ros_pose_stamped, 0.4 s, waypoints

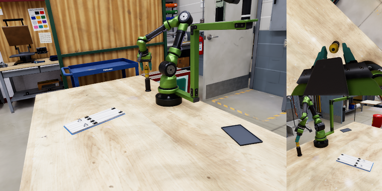R 6 -286 178, -25 -33 -91, -79 61 0, 52. Camera 621 1013 473, -38 -86 -33, -90 43 -8
pose: {position: {x: 0.0059, y: -0.2858, z: 0.1780}, orientation: {x: 0.430, y: -0.877, z: 0.096, w: 0.192}}
gripper: {position: 0.0522}

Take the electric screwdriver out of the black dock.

pose: {position: {x: -0.0073, y: -0.3018, z: 0.1339}, orientation: {x: 0.431, y: -0.876, z: 0.098, w: 0.192}}
